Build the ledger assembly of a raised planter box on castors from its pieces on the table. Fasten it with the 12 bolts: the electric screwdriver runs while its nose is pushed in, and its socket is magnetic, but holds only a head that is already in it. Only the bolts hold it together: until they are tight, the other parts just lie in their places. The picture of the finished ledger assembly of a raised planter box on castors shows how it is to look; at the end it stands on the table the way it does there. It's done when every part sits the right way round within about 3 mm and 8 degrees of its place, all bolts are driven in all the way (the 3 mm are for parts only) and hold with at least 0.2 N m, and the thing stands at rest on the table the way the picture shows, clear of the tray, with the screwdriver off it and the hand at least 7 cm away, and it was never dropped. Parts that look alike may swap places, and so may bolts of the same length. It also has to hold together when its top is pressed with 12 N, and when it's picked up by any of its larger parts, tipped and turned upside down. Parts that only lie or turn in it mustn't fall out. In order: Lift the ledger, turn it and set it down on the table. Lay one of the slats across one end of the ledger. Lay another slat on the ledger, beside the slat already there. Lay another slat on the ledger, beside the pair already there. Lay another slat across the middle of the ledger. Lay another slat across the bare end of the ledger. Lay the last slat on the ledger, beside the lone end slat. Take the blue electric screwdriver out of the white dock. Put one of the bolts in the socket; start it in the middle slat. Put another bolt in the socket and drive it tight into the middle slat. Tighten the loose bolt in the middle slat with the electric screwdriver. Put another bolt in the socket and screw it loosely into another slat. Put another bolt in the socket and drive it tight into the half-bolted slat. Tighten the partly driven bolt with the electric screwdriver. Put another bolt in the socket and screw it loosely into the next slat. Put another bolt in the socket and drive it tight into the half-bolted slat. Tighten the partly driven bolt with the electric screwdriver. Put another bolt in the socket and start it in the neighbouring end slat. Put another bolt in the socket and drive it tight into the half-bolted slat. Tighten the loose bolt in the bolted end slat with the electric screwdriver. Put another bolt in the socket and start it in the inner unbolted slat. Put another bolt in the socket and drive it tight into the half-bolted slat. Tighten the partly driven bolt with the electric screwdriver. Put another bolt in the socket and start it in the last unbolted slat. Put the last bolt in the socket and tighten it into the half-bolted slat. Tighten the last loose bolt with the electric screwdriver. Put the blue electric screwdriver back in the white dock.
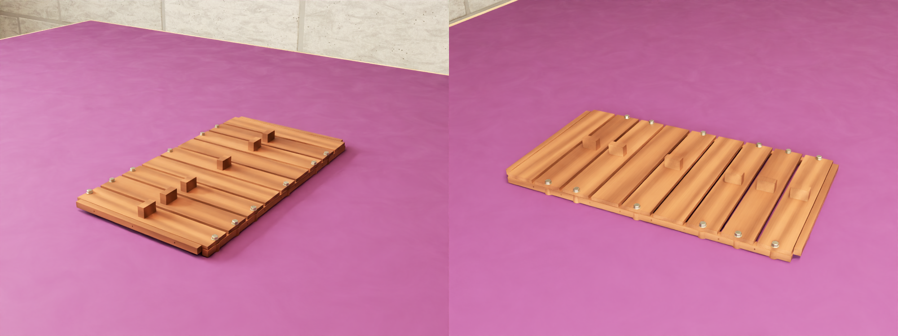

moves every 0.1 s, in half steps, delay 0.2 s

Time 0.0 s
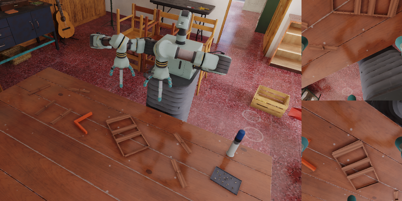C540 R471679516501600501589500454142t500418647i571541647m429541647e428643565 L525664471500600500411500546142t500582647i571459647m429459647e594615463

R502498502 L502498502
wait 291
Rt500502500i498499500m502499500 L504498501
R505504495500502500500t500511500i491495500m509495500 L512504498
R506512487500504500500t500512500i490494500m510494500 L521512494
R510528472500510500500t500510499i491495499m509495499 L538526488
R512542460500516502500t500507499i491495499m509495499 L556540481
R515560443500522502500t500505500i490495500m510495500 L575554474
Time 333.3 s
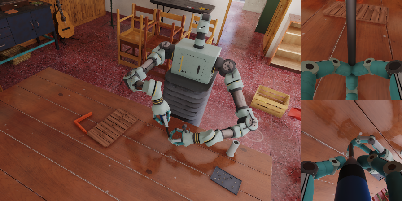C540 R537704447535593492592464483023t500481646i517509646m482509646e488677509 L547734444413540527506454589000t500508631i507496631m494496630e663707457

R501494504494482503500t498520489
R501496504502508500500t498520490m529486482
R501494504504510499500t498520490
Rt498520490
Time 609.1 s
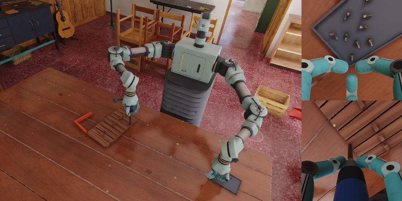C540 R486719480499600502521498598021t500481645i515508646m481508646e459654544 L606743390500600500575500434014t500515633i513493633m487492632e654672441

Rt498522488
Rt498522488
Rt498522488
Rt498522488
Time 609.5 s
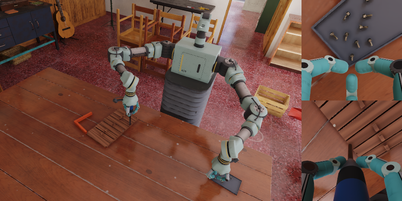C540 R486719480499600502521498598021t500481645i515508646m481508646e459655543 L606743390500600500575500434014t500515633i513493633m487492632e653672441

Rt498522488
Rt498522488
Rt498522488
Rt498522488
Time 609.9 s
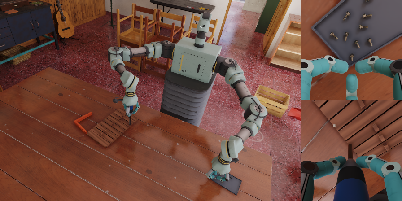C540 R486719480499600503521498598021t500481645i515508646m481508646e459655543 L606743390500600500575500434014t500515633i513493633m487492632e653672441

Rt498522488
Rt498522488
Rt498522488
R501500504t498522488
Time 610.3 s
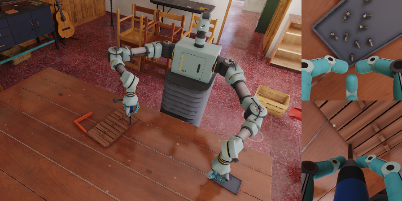C540 R486719480499600503521498598021t500481645i515508646m481508646e459655543 L606743390500600500575500434014t500515633i513493633m487492632e653672441

R501498504t498522488
R501496504t498521488
R500496502t498521488
Rt498521488
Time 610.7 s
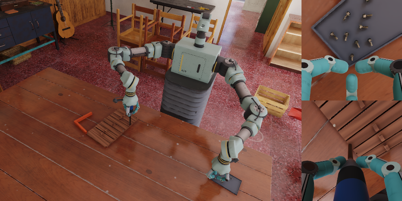C540 R486719480499600502521498598021t500481645i515508646m481508646e459654543 L606743390500600500575500434014t500515633i513493633m487492632e653672441

Rt498522488
Rt498522488
Rt498521488
Rt498521488
Rt498522488
Rt498522488
Rt498521488
Rt498521488
Rt498522488
Rt498522488
Rt498521488
Rt498521488
Rt498522488
Rt498522488
Rt498521488
Rt498521488
Rt498522488
Rt498522488
Rt498521488
Rt498521488
Rt498522488
Rt498522488
Rt498521488
Rt498521488
Rt498522488
Rt498522488
Rt498521488
Rt498521488
Rt498522488
Rt498522488
Rt498521488
Rt498521488
Rt498522488
Rt498522488
Rt498521488
Rt498521488
Rt498522488
Rt498522488
Rt498521488
Rt498521488
Rt498522488
Rt498522488
Rt498521488
Rt498521488
Rt498522488
Rt498522488
Rt498521488
Rt498521488
Rt498522488
Rt498522488
Rt498521488
Rt498521488
Rt498522488
Rt498522488
Rt498521488
Rt498521488
Rt498522488
Rt498522488
Rt498521488
Rt498521488
Rt498522488
Rt498522488
Rt498521488
Rt498521488
Rt498522488
Rt498522488
Rt498521488
Rt498521488
Rt498522488
Rt498522488
Rt498521488
Rt498521488
Rt498522488
Rt498522488
Rt498521488
Rt498521488
Rt498522488
Rt498522488
Rt498521488
Rt498521488
Rt498522488
R501498504t498522488
R497498507497500496500t498521488
R493498509495500493500t498521489
R484498513490500486500t498521488
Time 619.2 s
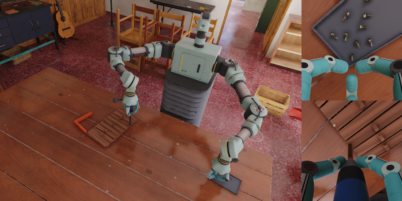C540 R486719480499600503521498598021t500481646i515508646m481508646e459654543 L606743390500600500575500434014t500515633i513493633m487492632e654672441

R479498518485500480500t498521488i480489487m529481478
R471502523481500473500t498522488
R468504526479500469500t498522488m527481479
R464506528476500465500t498522488
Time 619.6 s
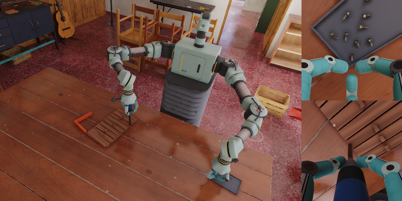C540 R484719481506600498521501598021t500481646i515508646m481508646e456656549 L606743390500600500575500434014t500515633i513493633m487492632e654672441

R466508528476500465500t498521488m528481478
R468510526477502469500t498521488
R473508521480502475500t498521488m528481479
R480502515485500482500t498522488m527481480
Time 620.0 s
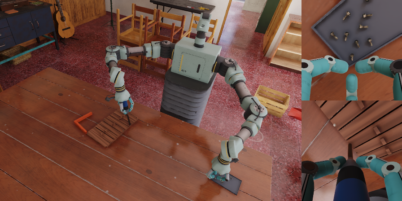C540 R479720485524596485522510597021t500481646i515508646m481508646e453662564 L606743390500600500575500434014t500515633i513493633m487492632e654672441

R487496510492500487500t498522488m527482480
R495488507t498522488i480488487
R497484505t498522488m528481479
R499482504t498522488
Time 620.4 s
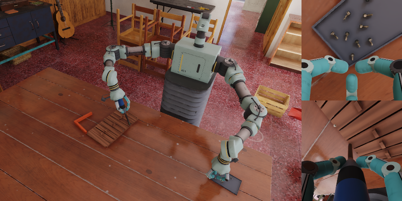C540 R475721488537590475524516596021t500481646i515508646m481508646e452666573 L606743390500600500575500434014t500515633i513493633m487492632e653672441

R499482504t498521488
Rt498521488
Rt498522488
Rt498522488
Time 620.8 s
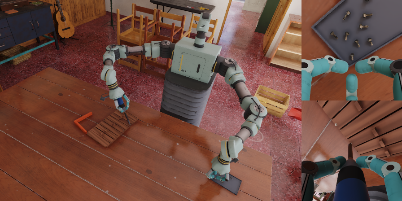C540 R475719488538589475525516596021t500481646i515508646m481508646e452665574 L606743390500600500575500434014t500515633i513493633m487492632e653672441

Rt498521488
Rt498521488
Rt498522488
Rt498522488
Rt498522488
Rt498521488
Rt498521488
Rt498522488
Rt498522488
Rt498522488
Rt498521488
Rt498521488
Rt498522488
Rt498522488
Rt498522488
Rt498521488
Rt498521488
Rt498522488
Rt498522488
Rt498522488
Rt498521488
Rt498521488
Rt498522488
Rt498522488i480488487
Rt498522488
Rt498521488
Rt498521488
Rt498522488
Rt498522488
Rt498521488
Rt498521488
Rt498522488
Rt498522488
Rt498521488
Rt498521488
Rt498522488
Rt498522488
Rt498521488
Rt498521488i480487487
Rt498522488
Rt498522488
Rt498521489
Rt498521489
Rt498522488m529481479
Rt498522488i480488487
Rt498522488
Rt498522488m528482480
Rt498522488
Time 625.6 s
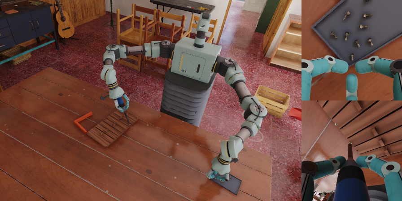C540 R474719488538589475525516596021t500481646i515508646m481508646e452665574 L606743390500600500575500434014t500515633i513493633m487492632e654672441

Rt498522488m528481479
Rt498522488
Rt498522488
Rt498522488
Rt498522488
Rt498522488
Rt498522488
Rt498522488
Rt498522488
Rt498522488
Rt498522488
Rt498522488
Rt498522488
Rt498522488
Rt498522488
Rt498522488
Rt498522488
Rt498522488
Rt498522488
Rt498522488
Rt498522488
Rt498522488
Rt498522488
Rt498522487
Rt498522487
Rt498522488
Rt498521488
Rt498521488
Rt498522488
Rt498522488
Rt498522488
Rt498522488
Rt498522488
Rt498522488
Rt498522488
Rt498522488
Rt498522488
Rt498522488
Rt498522488
Rt498522488
Rt498522488
Rt498522488
Rt498522488
Rt498522488
Rt498522488
Rt498522488
Rt498522488
Rt498522488
Rt498522488
Rt498522488
Rt498522488
Rt498522488
Rt498522488
Rt498522488
Rt498522488
Rt498522488
Rt498522488m527481479
Rt498522488
Rt498522488
Rt498522488
Rt498522488
Rt498522488
Rt498522488
Rt498522488
Rt498522488
Rt498522488
Rt498522488
Rt498522488
Rt498522488
Rt498522488
Rt498522488
Rt498522488
Rt498522488
Rt498522488
Rt498522488
Rt498522488
Rt498522488
Rt498522488
R502492502t498522488 L502500502
R502486502t498522488 L500510502500498500500
R508478497500502500500t498522488 L500520502
R518470489504508499500t498522488 L500530502500496500500
R533464478510516498500t498522488 L502532502
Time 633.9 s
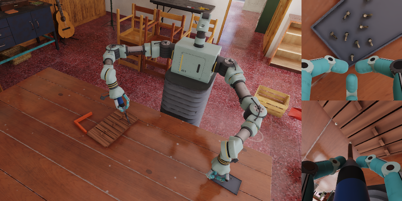C540 R475718488538589475525516596021t500481646i515508646m481508646e452665574 L605744390500600500576500435014t500515633i513493633m487492632e653672441

R553462467515526495500t498522488i480489487 L502530502
R568462458519532495500t498522488 L502522502
R579464451521538492500t498522488 L503514504
R585466448523540492500t498522488i480488487m527481480 L503512504m500500502
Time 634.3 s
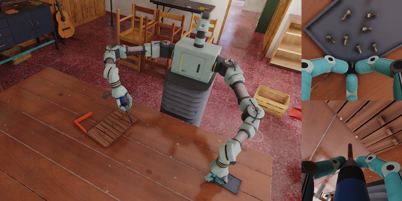C540 R480713484537590477535510593021t500481646i515508646m481508646e452663570 L605749390500600500577500436014t500515633i513493633m487493632e652676442

R588468445523542492500t498522488
R590468443525544494500t498522488 L503510504
R590468441525544494500t498522488m528481479 Lt500498499i497502498m501500500
R590468441523544494500t498522488 Lt500496498i494503496m503502499
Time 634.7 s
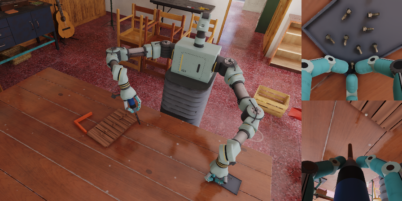C540 R494708475536591481556496583021t500481646i515508646m481508646e454662556 L605750390500600499577500436013t500514632i513493633m488493631e652676442

R588468443523544494500t498521488 Lt500495497i493504495m505503497
R588468445524544496500t498521488m527481480 Li495503497m504502499
R586466443524544496500t498522488 Lt500498500
R588468445524544496500t498522488m528481479 Lm501501501
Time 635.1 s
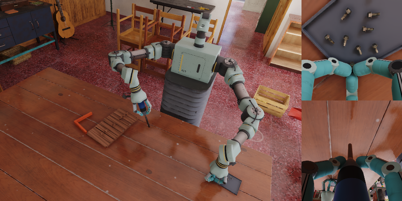C540 R509704465534593486575482564021t500481646i515508646m481508646e461660540 L605751390500600500577500436003t500510629i507496628m491495627e652677442

R588468443522546496500t498522488 L509504503t500498500i499501500
R586470445522544498500t498521488 L512504502t500498500i498501500m502501501
R577472451520540499500t498521488
R566474459516534499500t498522488 L511504504t500498500
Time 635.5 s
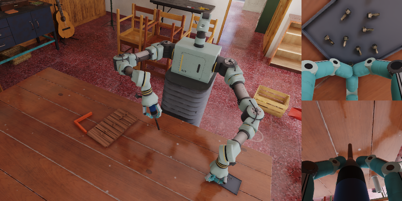C540 R524699455533594490588473539021t500481646i515508646m481508646e471656524 L606751390500600500577500436000t500509629i506496628m492496627e652677442

R550480472512526498500t498522488 Li498501500
R534486482506518499500t498521488 Li498502500m502501501
R517490491t498521488m527481480
Rt498522488 Lt500498499
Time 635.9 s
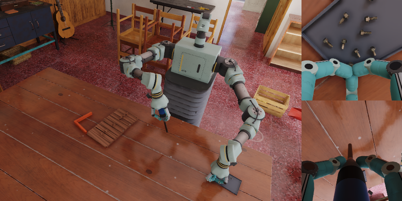C540 R535695448532595493594470518021t500481646i515508646m481508646e481653513 L606750390500600500576500436000t500508630i506496628m493496628e652676442

R500496502500500500500t498522488m528481479 Li497502499m503501500
Rt498522488 Lt500497499
Rt498521488
R500496502t498521488
Rt498522488 Lm503502500
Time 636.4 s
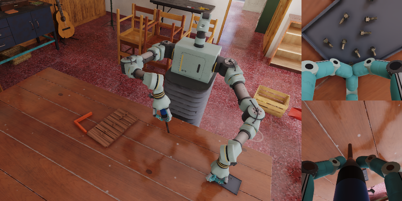C540 R537695448532595493594469515021t500481646i515508646m481508646e483653511 L606750390500600500576500436000t500509630i506496629m493496628e653676442

Rt498522488
Rt498521488
Rt498521488
Rt498522488
Rt498522488
Rt498522488
Rt498521488
Rt498521488
Rt498522488
Rt498522488
Rt498522488
Rt498521488
Rt498521488
Rt498522488
Rt498522488
Rt498522488 L507506507
Rt498521488 L508506509
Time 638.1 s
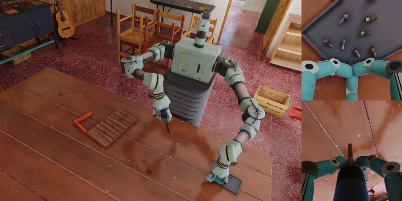C540 R537695448532595493594469515021t500481646i515508646m481508646e483653511 L607750390500600500576500436000t500508631i506496629m493496629e653676442

Rt498521488 L510506511
Rt498522488 L510506511
Rt498522488 L508506511t500497498
Rt498522488
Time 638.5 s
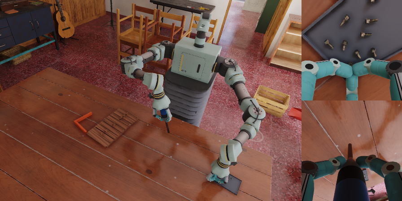C540 R537695447532595493594469515021t500481646i515508646m481508646e483653511 L607750390500600500576500436000t500508631i506496629m493496629e653676442

Rt498521488 Lt500498499i498502500m502501500
Rt498521488 L503506506t500502502i503499504m498499504
Rt498522488 Lt500500501i501500502m499499502
Rt498522488 Lt500498499i499501500m502501500
Rt498522488 Lt500500501i503498504m498499504
Rt498521488m528482480 Lt500498501i501500504m500499504
Rt498521488 Lt500501501i499501504m501500504
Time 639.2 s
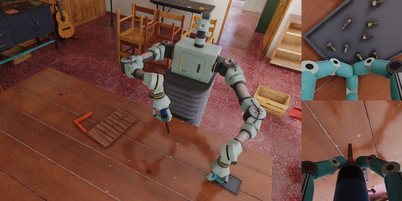C540 R537695448532595493594469515021t500481646i515508646m481508646e483653511 L607750391500600500577500436000t500509632i506496629m493496629e654676442

Rt498522488m528481479 Li498501503m502501503
Rt498522488 Li498502502
Rt498522488 Lt500498499i500500501m500499501
Rt498521488 Lt500495498i498501499m503500499
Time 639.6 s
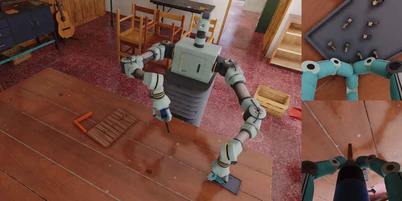C540 R537695448532595493594469515021t500481646i515508646m481508646e483653511 L607750391500600500577500436000t500510633i506497631m494497631e654676442

Rt498521488 Lt500493496i495502497m505502497
Rt498522488 Li494503496m506502496
Rt498522488 Lt500494496
Rt498522488
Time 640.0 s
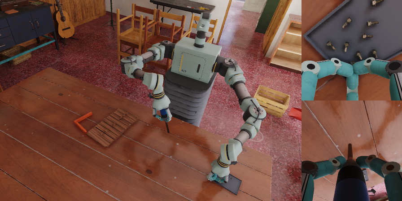C540 R537695448532595493594469515021t500481646i515508646m481508646e483653511 L607750391500600500577500436000t500509633i506497631m494497631e654676442

Rt498521488 Lt500495497i496502498m505502498
Rt498521488m528482480 Lt500496497i497502499m503501499
Rt498522488 Lm504501499
Rt498522488m528481479 Li496502498
Rt498522488 Lt500495497i495503498m505502498
Rt498522488 Li494503497
Rt498522488 Lt500494496m506503497
Rt498522488
Rt498522488
Rt498522488m528482480
Rt498522488 L503504506
Rt498522488 L503498506
Rt498522488m528481479 L503492506
Rt498522488 L503488504
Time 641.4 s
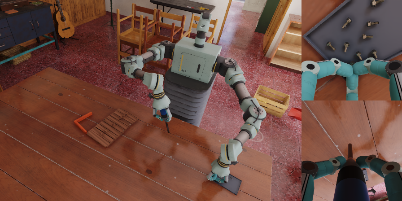C540 R537695448532595493594469515021t500481646i515508646m481508646e483653511 L607750391500600500576500436000t500509633i505497630m494497630e654676442

Rt498522488 L503486504
Rt498522488
Rt498522488 Li494504496
Rt498522488
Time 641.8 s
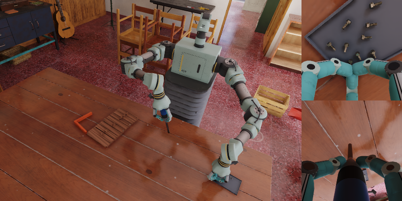C540 R537695447532595493594469515021t500481646i515508646m481508646e483653511 L608749391500600500577500436000t500508632i506497631m494497631e655675442

Rt498522488
Rt498522488
Rt498522488
Rt498522488
Rt498522488
Rt498522488
Rt498522488
Rt498522488
Rt498522488
Rt498522488
Rt498522488
Rt498522488
Rt498522488
Rt498522488
Rt498522488
Rt498522488
Rt498522488
Rt498522488m528482480 Lt500496498i496502497m504502498
Rt498522488 Lt500495497i494503496m506503497
Rt498522488i481487487
Rt498522488m528481479 Lt500498498i497502498m503501498
Rt498522488 Lt500501499i502499500m499499500
Rt498521488i480488487 Lt500503500i504498501m497498501
Rt498521488 Lm497498501
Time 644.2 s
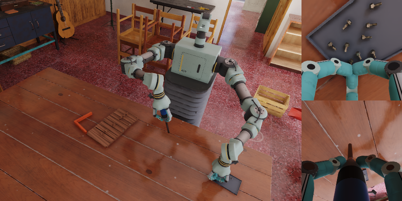C540 R537695447532595493594469515021t500481646i515508646m481508646e483653511 L608749391500600500577500436000t500508633i506497632m494497631e655675442

Rt498522488
Rt498522488 Lt500503500i503498500m497498501
Rt498522488 L499492504t500503500
Rt498522488 L499486504t500503500i503498500m497498500
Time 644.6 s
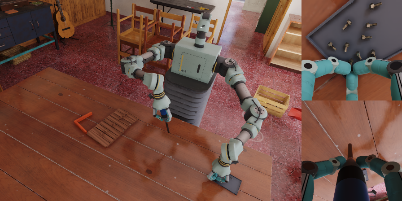C540 R537695447532595493594469515021t500481646i515508646m481508646e483653511 L608749391500600500577500436005t500511633i509495633m491495632e655675442

Rt498522488 L501476506500496500500t500502500
Rt498522488 L504470510500488500500
Rt498522488 L509464515500470500500
Rt498522488 L512462522500450500500
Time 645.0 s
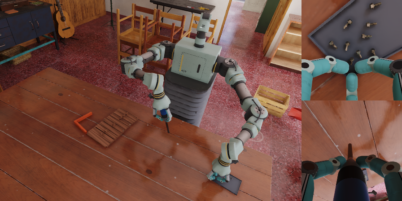C540 R537695447532595493594469515021t500481646i515508646m481508646e483653511 L608747391500600500577500436012t500514633i512493633m488493633e656674442

Rt498522488 L517468532500428500500
Rt498522488 L522478537500416500500
Rt498522488 L520492537500420500500
Rt498522488 L517500532500434500500
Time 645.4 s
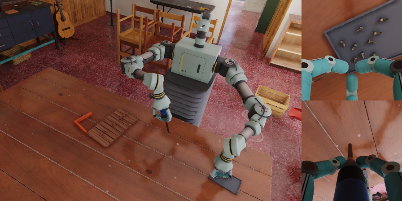C540 R537695447532595493594469515021t500481646i515508646m481508646e483653511 L610742394500600500590500457014t500515633i513493633m487493633e661672443

Rt498522488 L510506523500456500500
Rt498522488 L504508513500476500500
Rt498522488 L501506506500490500500
Rt498522488 L501502504
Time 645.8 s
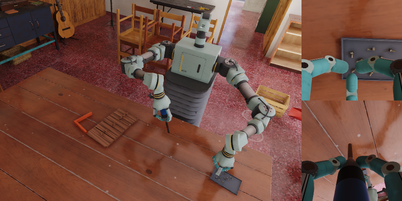C540 R537695447532595493594469515021t500481646i515508646m481508646e483653511 L613742399500600500600500497014t500515633i513493633m487493633e667674445

Rt498522488
Rt498522488
Rt498522488
Rt498522488
Rt498522488
Rt498522488
Rt498522488
Rt498522488
Rt498522488
Rt498522488
Rt498522488
Rt498522488
Rt498522488
Rt498522488
Rt498522488
Rt498522488
Rt498522488
Rt498522488
Rt498522488
Rt498522488
Rt498522488
Rt498522488
Rt498522488
Rt498522488
Rt498522488
Rt498522488
Rt498522488
Rt498522488
Rt498522488
Rt498522488
Rt498522488
Rt498522488
Rt498522488 L500498502500502500500
Rt498522488 L500508502500506500500
Rt498522488 L498518500500510500500
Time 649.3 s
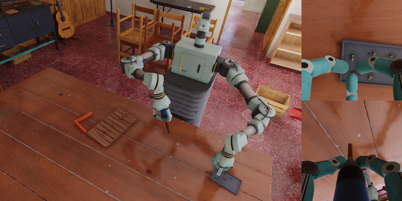C540 R537695447532595493594469515021t500481646i515508646m481508646e483653511 L613743399500600500600500502014t500515633i513493633m487493633e667675445

Rt498522488 L498530500500512500500
Rt498522488 L498532500500512500500
Rt498522488 L500530502
Rt498522488 L499522504
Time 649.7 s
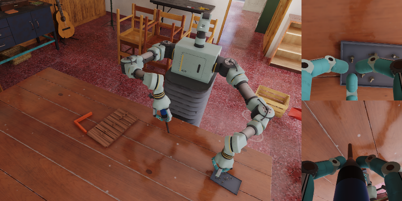C540 R537695447532595493594469515021t500481646i515508646m481508646e483653511 L613746399500600500600500497014t500515633i513493633m487493633e666676445

Rt498522488 L499514504
Rt498522488 L499510504
Rt498522488
Rt498522488 Lt500499500i502498503m501500500
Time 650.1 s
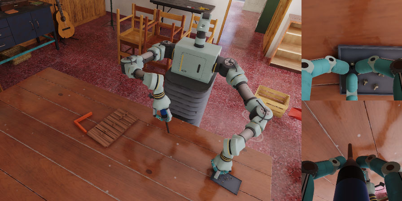C540 R537695447532595493594469515021t500481646i515508646m481508646e483653511 L613750399500600500600500494013t500515633i512494631m487493633e665678446

Rt498522488 Lt500498499i501499502m502501499
Rt498522488 Lt500497498i498500500m504502497
Rt498522488 Lt500495497i495502499m507504496
Rt498522488 Li496501499
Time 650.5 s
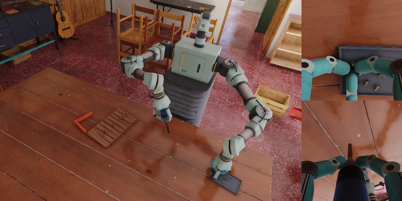C540 R537695448532595493594469515021t500481646i515508646m481508646e483653511 L613750399499600500600501494011t500514632i511494630m488493632e665679446

Rt498522488 Lt500497499i497501500
Rt498522488 Lt500499500i500499502m500500501
Rt498522488
Rt498522488 Lt500499500
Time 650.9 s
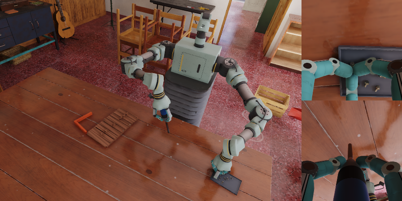C540 R537695447532595493594469515021t500481646i515508646m481508646e483653511 L613751399500600501600501494001t500510630i507496628m493496629e665679446

Rt498522488 L504502501m501500500
Rt498522488 L508502499
Rt498522488 L512502496t500499500i500500502
Rt498522488 L513502494t500499500
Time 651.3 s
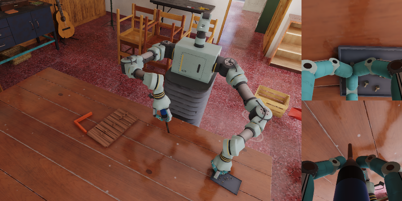C540 R537695447532595493594469515021t500481646i515508646m481508646e483653511 L613751399500600500600500494001t500510630i507496628m493496630e665679446

Rt498522488 L515502493t500498500i499501502m502501499
Rt498522488 L515502493t500498499i498501501m503502498
Rt498522488 L513504496t500497499m504502498
Rt498522488 Li497502500
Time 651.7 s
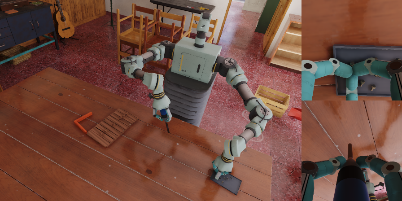C540 R537695447532595493594469515021t500481646i515508646m481508646e483653511 L614751398500600500600500494001t500509631i507496628m493496630e665679446

Rt498522488 Li498501500
Rt498522488 L505504503t500502502i503498504m498499502
Rt498522488 Lt500501501i503499503m500499501
Rt498522488 Lt500501501i504498504m499499502
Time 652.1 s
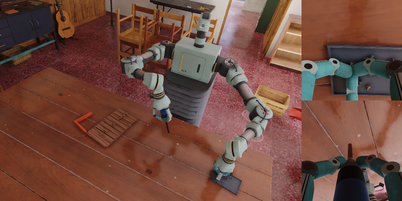C540 R537695448532595493594469515021t500481646i515508646m481508646e483653511 L616751397500600500600500494000t500508631i506496628m493496630e666679446

Rt498522488 Lt500497501i500501504m503501501
Rt498522488
Rt498522488 Lt500496501m503502501
Rt498522488 Li499501503m504502500
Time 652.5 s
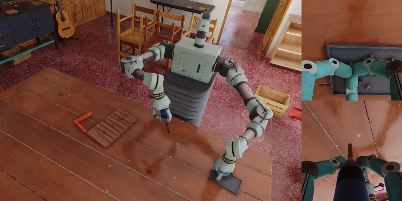C540 R537695448532595493594469515021t500481646i515508646m481508646e483653511 L616750397500600500600500494001t500508632i506495629m492496632e666678446

Rt498522488 Li499502502
Rt498522488 Li498502502
Rt498522488i480489487
Rt498522488 Lt500497498i501500501m503502498
